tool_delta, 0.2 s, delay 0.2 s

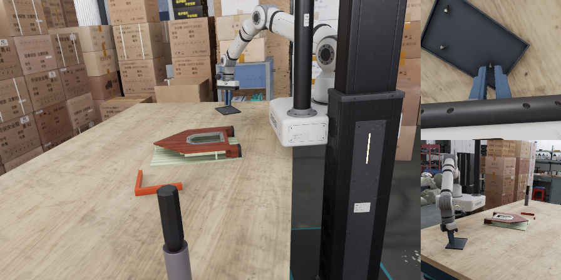R 64 397 1640, -8 99 -12, -81 0 58, 11. Base. Camera 427, -3 34 94, 100 8 0

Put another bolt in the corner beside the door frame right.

R497501501500500500500 B500500500
